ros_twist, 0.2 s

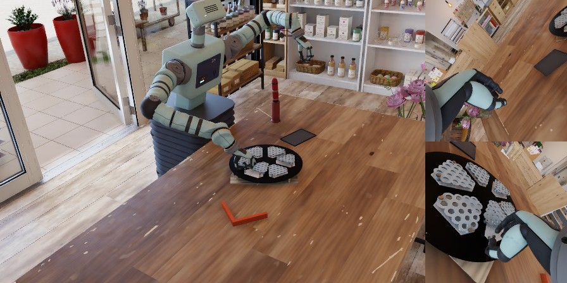R 541 -332 40, -3 -3 -100, 80 60 -4, 7, tips 15 25 90, 15 54 91, 5 37 62. L 468 331 296, 0 1 -100, -98 18 0, 10, tips 13 -27 105, 18 -51 105, 3 -50 105. Base. Camera 1396 -1573 1007, -55 68 -48, 80 60 -7

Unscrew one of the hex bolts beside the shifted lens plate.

right_twist: {linear: {x: -0.006, y: 0.000, z: -0.002}, angular: {x: 0.02, y: 0.02, z: -1.53}}
right_gripper: {position: 0.007}
right_thumb: {thumb_x: 0.000, thumb_y: 0.000, thumb_z: 0.000}
right_index: {index_x: 0.000, index_y: 0.000, index_z: 0.000}
right_middle: {middle_x: 0.000, middle_y: 0.000, middle_z: 0.000}
left_twist: {linear: {x: 0.000, y: 0.000, z: 0.000}, angular: {x: 0.00, y: 0.00, z: 0.00}}
left_gripper: {position: 0.010}
left_thumb: {thumb_x: 0.000, thumb_y: 0.000, thumb_z: 0.000}
left_index: {index_x: 0.000, index_y: 0.000, index_z: 0.000}
left_middle: {middle_x: 0.000, middle_y: 0.000, middle_z: 0.000}
cmd_vel: {linear: {x: 0.000, y: 0.000}, angular: {z: 0.00}}
